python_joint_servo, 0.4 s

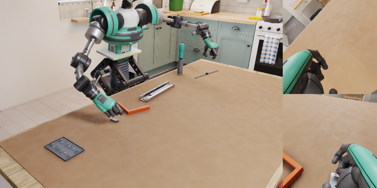R joints 18 46 21 64 80 -76 -23, 483 -517 42, 0 53 -85, 100 -4 -2, 28, tips 16 17 106, 16 77 107, 6 43 74, -10 40 66, -21 39 60. L joints 38 75 -33 110 69 -57 16, 518 333 142, 0 0 -100, -97 25 0, 29, tips 16 -17 107, 16 -77 108, 7 -44 74, -10 -40 66, -21 -39 60. Torso joints 233. Base. Camera 1334 -1307 658, -60 69 -41, 75 66 1
right.servo_j([0.313, 0.799, 0.366, 1.115, 1.401, -1.330, -0.406])
right.gripper.move(0.028)
right.move_thumb(0.016, 0.017, 0.106)
right.move_index(0.016, 0.077, 0.107)
right.move_middle(0.006, 0.043, 0.074)
right.move_ring(-0.010, 0.040, 0.066)
right.move_little(-0.021, 0.039, 0.060)
left.servo_j([0.668, 1.316, -0.568, 1.922, 1.196, -0.995, 0.273])
left.gripper.move(0.029)
left.move_thumb(0.016, -0.017, 0.107)
left.move_index(0.016, -0.077, 0.108)
left.move_middle(0.007, -0.044, 0.074)
left.move_ring(-0.010, -0.040, 0.066)
left.move_little(-0.021, -0.039, 0.060)
torso.move(0.233)
base.move(0.000, 0.000, 0.000)

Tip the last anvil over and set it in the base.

right.servo_j([0.455, 0.810, 0.299, 0.886, 1.421, -1.367, -0.587])
right.move_index(0.016, 0.077, 0.108)
right.move_little(-0.021, 0.039, 0.059)
left.move_index(0.017, -0.077, 0.108)
left.move_middle(0.006, -0.044, 0.074)
left.move_little(-0.021, -0.040, 0.060)
